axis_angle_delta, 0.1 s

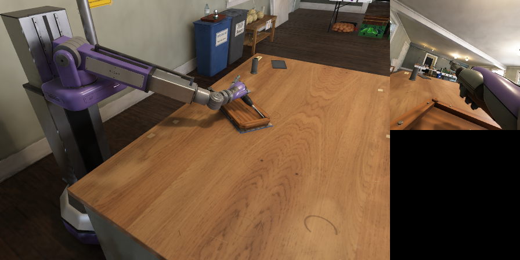R 630 513 83, -5 79 -62, 44 57 69, 0, tips 66 95 79, 22 33 68, 5 33 72, -11 30 72, -28 42 76. Base. Camera 1123 -619 698, -47 67 -58, 83 56 -2

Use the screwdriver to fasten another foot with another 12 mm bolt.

position: -0.5 -0.7 -0.6; rotation: -0.86 0.17 0.47 10.4; thumb: -0.1 0.1 0.0; index: 0.0 0.0 -0.5; middle: 0.0 0.0 -0.6; ring: 0.0 0.1 -0.4; little: 0.0 0.0 -0.1
base: 0.0 0.0 0.0
